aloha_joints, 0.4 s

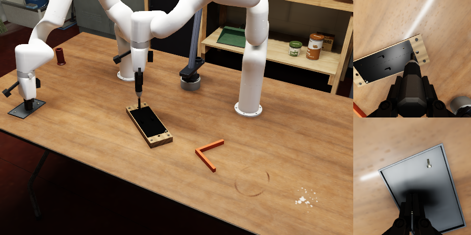R joints -29 25 4 123 -3 23 -3, 547 -551 31, 15 -5 -99, -34 -94 0, 2. L joints 75 3 -18 120 1 53 -1, 327 -81 194, 4 -6 -100, -84 -55 0, 30. Camera 1548 773 1049, -71 -39 -58, -48 88 0
[1.302, 0.055, -0.312, 2.099, 0.022, 0.920, -0.010, 0.34, -0.507, 0.440, 0.077, 2.138, -0.046, 0.409, -0.050, 0.02]

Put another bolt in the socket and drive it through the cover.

[1.300, 0.065, -0.312, 2.100, 0.031, 0.923, -0.018, 0.00, -0.507, 0.448, 0.076, 2.137, -0.047, 0.402, -0.051, 0.00]
